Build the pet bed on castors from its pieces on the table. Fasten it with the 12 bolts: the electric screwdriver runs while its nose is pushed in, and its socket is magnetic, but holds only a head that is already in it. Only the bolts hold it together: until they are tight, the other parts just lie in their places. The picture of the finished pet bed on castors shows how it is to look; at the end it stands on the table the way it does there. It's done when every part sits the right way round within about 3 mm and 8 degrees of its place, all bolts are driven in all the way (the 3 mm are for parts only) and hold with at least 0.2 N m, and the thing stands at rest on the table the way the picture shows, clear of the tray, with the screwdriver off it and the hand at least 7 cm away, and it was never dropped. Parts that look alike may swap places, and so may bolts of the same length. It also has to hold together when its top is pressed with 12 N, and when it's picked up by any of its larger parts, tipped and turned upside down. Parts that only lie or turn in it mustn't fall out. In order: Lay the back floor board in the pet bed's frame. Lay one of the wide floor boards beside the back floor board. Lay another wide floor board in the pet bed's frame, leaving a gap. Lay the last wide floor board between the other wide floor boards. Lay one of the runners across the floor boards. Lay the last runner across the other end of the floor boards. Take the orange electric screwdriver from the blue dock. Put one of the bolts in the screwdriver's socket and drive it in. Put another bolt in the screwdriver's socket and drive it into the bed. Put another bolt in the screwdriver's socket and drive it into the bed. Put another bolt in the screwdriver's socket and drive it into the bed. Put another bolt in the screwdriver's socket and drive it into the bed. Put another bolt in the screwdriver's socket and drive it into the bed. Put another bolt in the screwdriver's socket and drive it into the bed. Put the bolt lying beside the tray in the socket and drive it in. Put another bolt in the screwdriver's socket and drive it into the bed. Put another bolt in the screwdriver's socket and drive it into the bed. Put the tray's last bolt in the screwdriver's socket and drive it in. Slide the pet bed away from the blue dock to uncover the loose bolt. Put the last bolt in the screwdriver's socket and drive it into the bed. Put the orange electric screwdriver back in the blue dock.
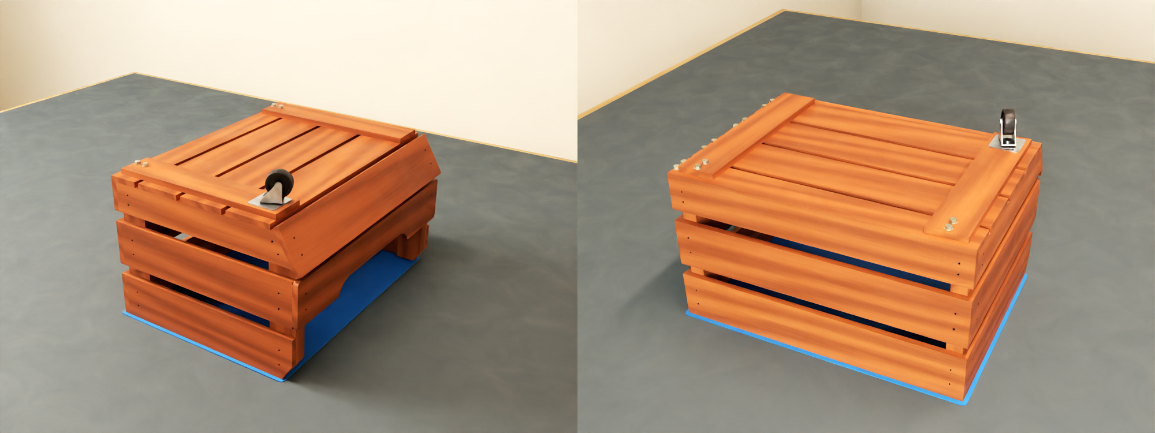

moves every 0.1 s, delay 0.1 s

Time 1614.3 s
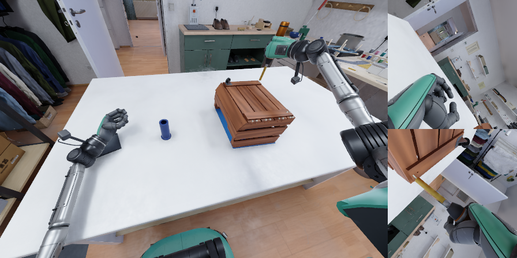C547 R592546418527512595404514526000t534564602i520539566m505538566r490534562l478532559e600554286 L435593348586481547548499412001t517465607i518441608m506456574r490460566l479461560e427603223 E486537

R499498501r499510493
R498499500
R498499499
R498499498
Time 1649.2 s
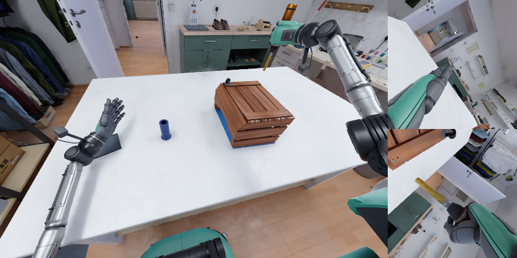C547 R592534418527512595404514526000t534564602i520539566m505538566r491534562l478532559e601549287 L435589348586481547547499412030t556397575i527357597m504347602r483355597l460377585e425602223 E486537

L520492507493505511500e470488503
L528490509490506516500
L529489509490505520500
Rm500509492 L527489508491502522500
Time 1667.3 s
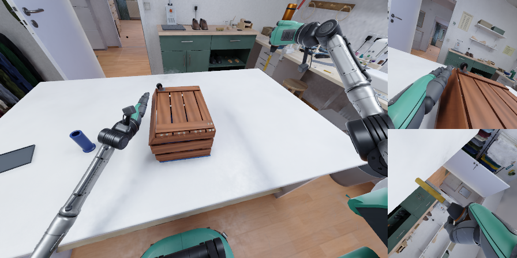C547 R592534418527512595404514526000t534564602i520539566m505538566r491534562l478532559e601549287 L466593354570545555552521417030t556397575i527357597m504347602r483355597l460377585e422599229 E486537

Rm500509492 L504500500
L503499500
L503499500
L504499501
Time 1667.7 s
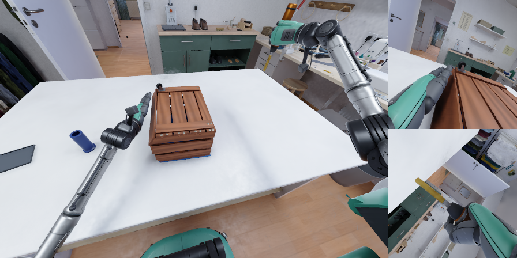C547 R592534418527512595404514526000t534564602i520539566m506537566r491534562l478532559e601549287 L467593354570545555552521417030t556397575i527357597m504347602r483355597l460377585e423600229 E486537

Ri500508491m500510493 L504499501
L504499500
L503500500
Rr498510493 L503500500
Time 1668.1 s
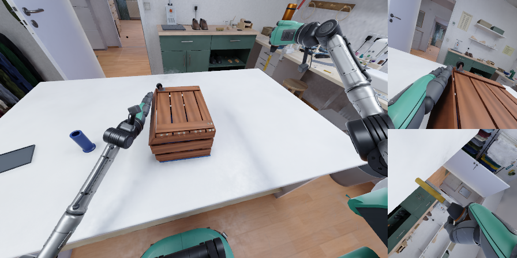C547 R592534418527512595404514526000t534564602i520539566m506537566r491534562l478532559e601549287 L469593355570545555552521417030t556397575i527357597m504347602r483355597l460377585e424600230 E486537

L503499500
L504499500
L504499500
L504500500
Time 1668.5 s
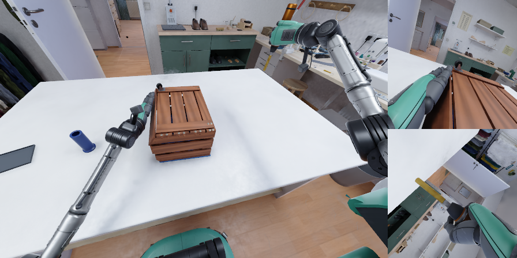C547 R592534418527512595404514526000t534564602i520539566m506538566r490534562l478532559e601549287 L471593355570545555552521417030t556397575i527357597m504347602r483355597l460377585e426600230 E486537

L504500499
L504500500
Rr499510492 L504499500
L504499500m500501501
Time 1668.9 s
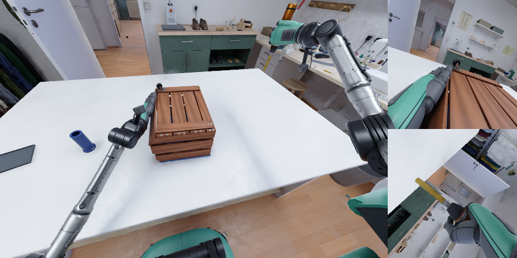C547 R592534418527512595404514526000t534564602i520539566m506538566r490534562l478532559e601549287 L472593355570545555552521417030t556397575i527356596m504346601r483355597l460377585e427601230 E486537

L504499500
Rm499510493 L504499500i500501501
L500499499500500500500
L499500499i501502502m501502503
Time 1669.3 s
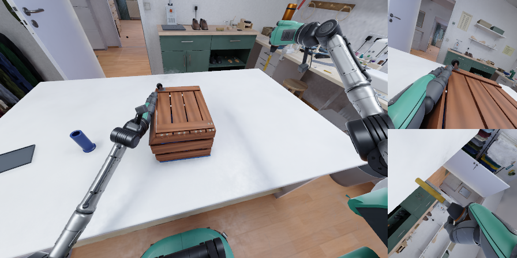C547 R592534418527512595404514526000t534564602i520539566m505538566r490534562l478532559e601549287 L473593356570545556553521418031t556397575i526355595m504345600r483355597l460377585e429601230 E486537

Li501502502m501502503
Li500502502m501502503
Li500502503
hold
hold
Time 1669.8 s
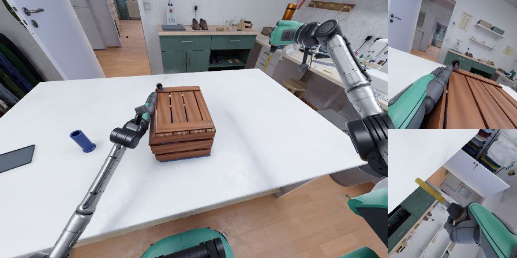C547 R592534418527512595404514526000t534564602i520539566m505538566r490534562l478532559e601549287 L473593356570545556553521418030t556397575i527356597m505346602r483355597l460377585e428601230 E486537

hold
Li500501501
Rl501507489
Rm500510493 L502500500m500502502
L503500500i499502502
L504500500500502501500
L504501500m500503503
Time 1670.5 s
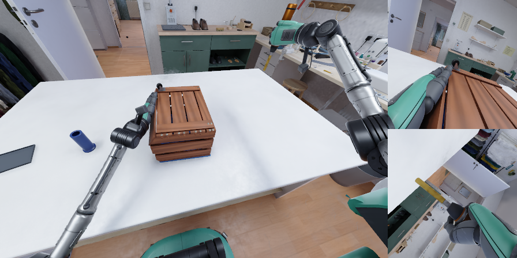C547 R592533418527512595404514526000t534564602i520539566m505538566r490534562l478532559e601549287 L473593356569545556553521418031t556397575i526356596m504346601r483355597l460377585e429601230 E486537

Rr499510492 L505501501
L506501501t499499500m501504504
L508501501i501503504m501504505
Ri501507490 L509501501e496497505
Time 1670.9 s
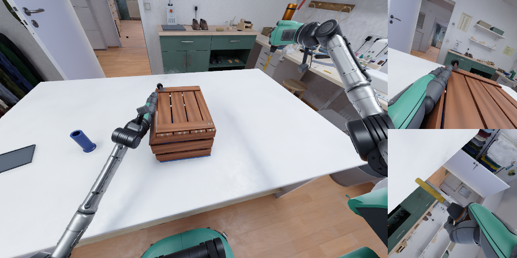C547 R592533418527512595404514526000t534564602i520539566m505538566r491534562l478532559e601549287 L474593356569545557553522418031t556396575i525355595m503345600r482355597l460377585e430601231 E486537

L510502501t501500500
L512502502t501500500i502503504m502505506e494496507
L514502502
L515503502t501500500i502503503m502506507r501500500
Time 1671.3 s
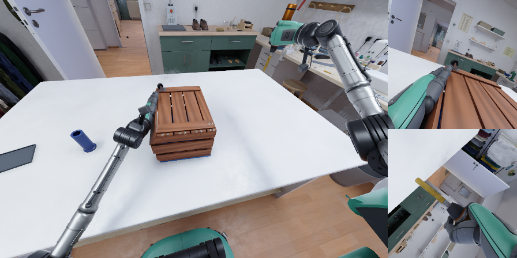C547 R592533418527512595404514526000t534564602i520539566m505538566r491534562l478532559e601549288 L475593356569544557554521418031t555396574i526355595m503345600r482354596l460377585e429601232 E486537

L517503502i502505505m502506507
Rl500507489 L518503502i502504504m503506507e498497507
Rm500509492 L520504502t499500500i502505506r501501501
L521505502t502501500i502504504e496496509
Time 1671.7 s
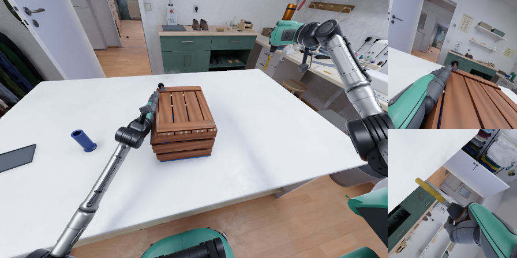C547 R592533418528511595404514526000t534564602i520539566m505537566r491534562l478532559e602549288 L476592357569543558554522419030t554395574i527355596m504345600r482354596l460377585e429601232 E486537

L522505502t502501500i501506505r501502501
Rr499510493 L515504503t502501500i500504503m501505506r500501501
Rm500510493 L512503501i499503502m500505504
L510503500i499502500m499506505e500498504
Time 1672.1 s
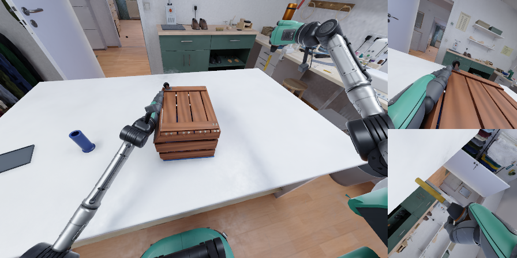C547 R592533417527512595404514526000t534564602i520539566m506537566r491534562l478532559e601549287 L480593357570545556552522417028t556396574i529358599m507348604r483355597l460377585e428600234 E486537

L510503500i498501499m498506505
L510504500i498500498m498503503e498497504
Ri500508491 L511503500499501500500i499501498
L510503501i499500499m498502503
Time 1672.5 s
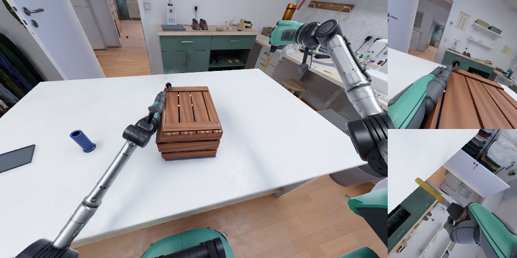C547 R592533418527512595404514526000t534564602i520539566m506537566r491534562l478532559e601549287 L482593357570545555551521417028t556396574i527358597m506348603r482355598l460377585e427599236 E486537

L508503501m497503504
Lt499500500m497503503
L505503500i500501502
Lm498503502
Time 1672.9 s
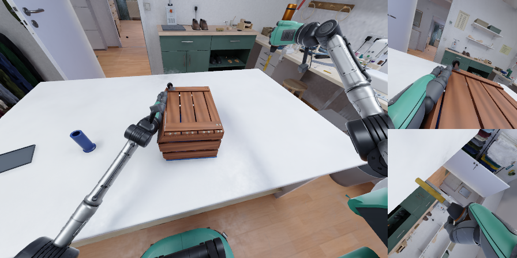C547 R592533418527512595404514526000t534564602i520539566m506538566r491534562l478532559e601549287 L483593358571545555551521417028t555396574i526358596m504348603r482355598l460377585e427599236 E486537

Li500500501
Lt501500500i500500502m499503503
Lt502500500m499502503
Rm499510493
Li500499500
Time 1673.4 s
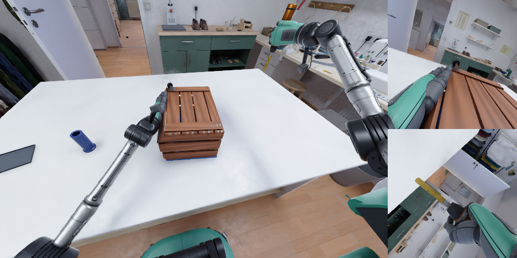C547 R592533418527512595404514526000t534564602i520539566m506538566r491534562l478532559e601549287 L483593357571545554551521417029t556396574i526357597m503347602r482355598l460377585e427599236 E486537

hold
Lm500502502
hold
Lm501502502
Rr499510492 Lt499500501
hold
hold
Lt500500501m501502502
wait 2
Li500499499m501502503
Rm500510493 Lt499499499
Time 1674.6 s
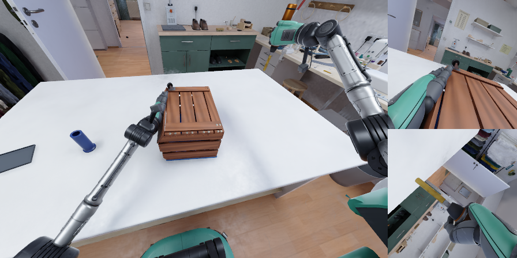C547 R592533418527512595404514526000t534564602i520539566m505538566r491534562l478532559e601549287 L483593357571546554551521416031t557397575i527355596m504346602r482355598l460377585e427598236 E486537

Lt498499499m501502503
hold
Lm501502502
Rr498510492 Lm500501501
Lt499500500
Lm500503503
Lt499499500m500503503
hold
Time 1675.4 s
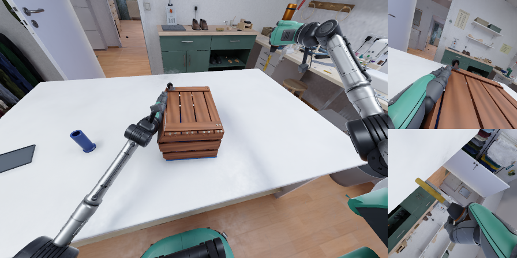C547 R592533418527512595404514526000t534564602i520539566m505538566r490534562l478532559e601549287 L483593357571546554551520416030t553396574i527355595m505346601r482355598l460377585e427598236 E486537

Lm500503504
Lt502501500
Ri501507490
Rm500509492r499510492 Lm500503503
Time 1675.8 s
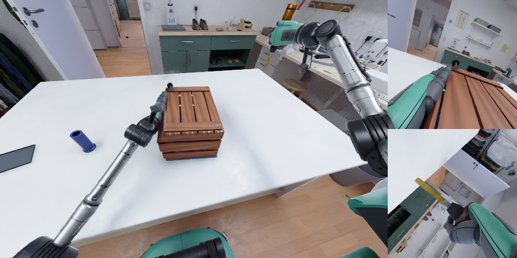C547 R592533418527512595404514526000t534564602i520539566m505538566r490534562l478532559e601549287 L483593357571546554551521416030t554395574i527355595m505346602r482355598l460377585e427598236 E486537

Lm500502502
hold
Rl501508489 Lm500503503
Rm500510493
hold
hold
Lm499504504
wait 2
Lm500504504
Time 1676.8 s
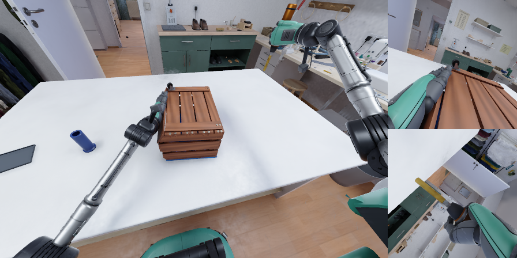C547 R592533418527512595404514526000t534564602i520539566m506537566r490534562l478532559e601549287 L483593357571546554551521416030t556396574i527355595m504347602r482355598l460377585e427598236 E486537

Rl500507490 Lm500504505
Ri500508491
hold
Lm500504504
Rr499510493
hold
Rm499510493
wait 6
Lt500501501
Rl500507489
Lt499500501
Rr499510492 Lt501501500
Lm500503505
Lt498499499
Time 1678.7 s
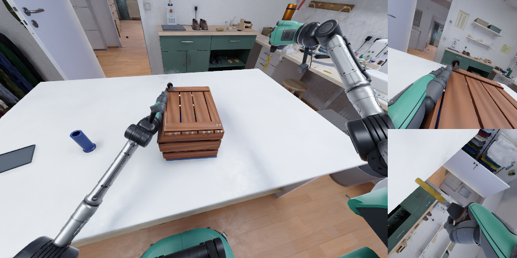C547 R592533418527512595404514526000t534564602i520539566m505538566r491534562l478532559e601549287 L483593357571546554551521416031t555397575i527355595m504347602r482355598l460377585e427598236 E486537

Rm500510492 Lt501500499
Lm500503503
Lt500499500
Lm500503504
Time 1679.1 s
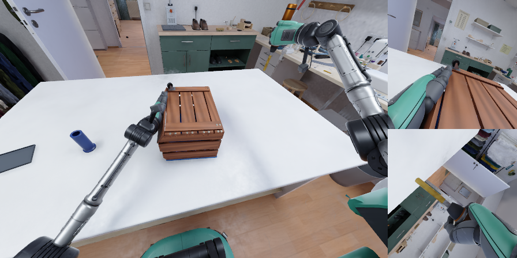C547 R592533418527512595404514526000t534564602i520539566m505538566r491534562l478532559e601549287 L483593357571546554551521416031t556397574i527355595m504347602r482355598l460377585e427598236 E486537

Ri501507490 Lt498499500m500503503
Lt496499500
Lm500504505
Rm500510493 Lm500503504
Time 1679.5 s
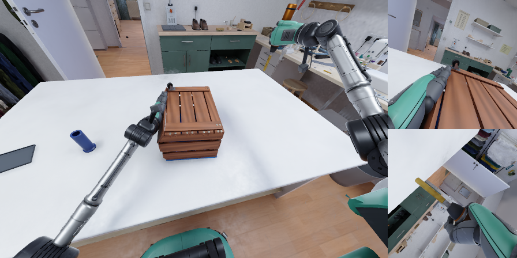C547 R592533418527512595404514526000t534564602i520539566m505537566r491534562l478532559e601549287 L483593357571546554551521416029t552395574i527355595m504346602r482355598l460377585e427598236 E486537

Lt498499500m500503503
hold
hold
Lt501501500m500502502
hold
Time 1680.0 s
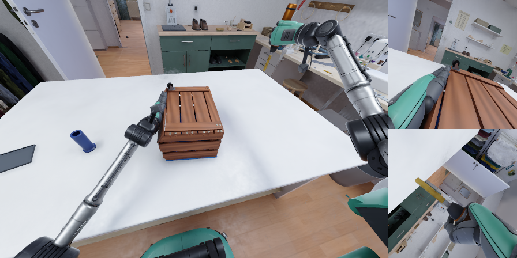C547 R592533418527512595404514526000t534564602i520539566m506538566r491534562l478532559e601549287 L483593358570546555551521417028t550394574i527355595m504347603r482355598l460377585e427599236 E486537

Lt503501500m500502501
Lt499500500m500502501
Rl501507489 Lm500502501
Lt498500500m500502500
Lt499499500m500501499
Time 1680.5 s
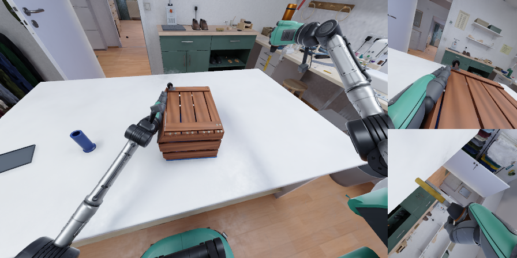C547 R592533418527512595404514526000t534564602i520539566m506538566r491534562l478532559e601549287 L483593357570546555551521417029t550395574i527355595m504347603r482355598l460377585e427599236 E486537

Lt499499500m500501499
Lm500502500
Ri500508491 Lt501501500m500499498
Rl500507489 Lm500498497
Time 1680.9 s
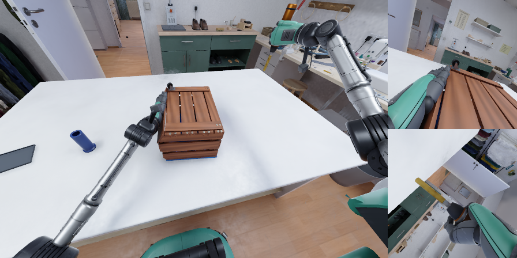C547 R592533418527512595404514526000t534564602i520539566m506538566r491534562l478532559e601549287 L484593357571546554550521416028t550394574i527355595m504347600r482355598l460377585e427598236 E486537

Lt503501500
Lt500500501i500501501m500500502
Lt499500500m500500502
Lt499500500m500501503
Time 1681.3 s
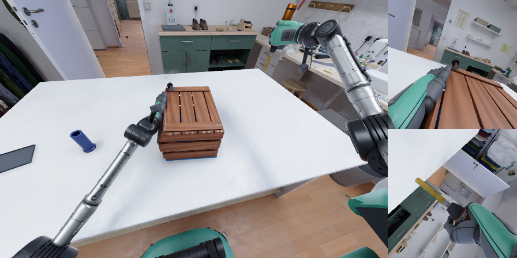C547 R592533418527512595404514526000t534564602i520539566m506538566r491534562l478532559e601549287 L484593357571546554550521416030t551395575i527355595m504345599r482355598l460377585e427598236 E486537

Lt501501500m500502503
Li500501501
Li500502501
Li500502502
Rr498510492 Lt500499500i500503502
